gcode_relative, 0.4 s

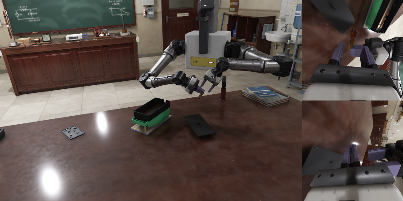R 390 87 203, -17 85 -50, -9 49 87, 1. L 428 124 251, 11 -48 -87, -4 -87 48, 47. Base. Camera 1749 498 779, -79 -46 -41, -48 87 -6

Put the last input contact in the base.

T1 G91 G1 X0.0 Y0.0 Z0.0 A0.0 B0.0 C0.0 S0.0
M100 (base) 0.4 0.5 0.1
